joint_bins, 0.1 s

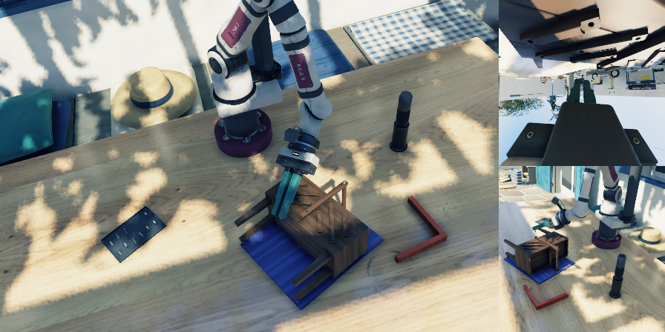R joints -31 31 132 -116 67 -29, 408 6 153, 65 -58 -48, 71 69 12, 6. Camera 971 -83 947, -67 5 -74, 24 96 -14

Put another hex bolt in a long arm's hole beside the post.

116 133 131 113 143 128 0
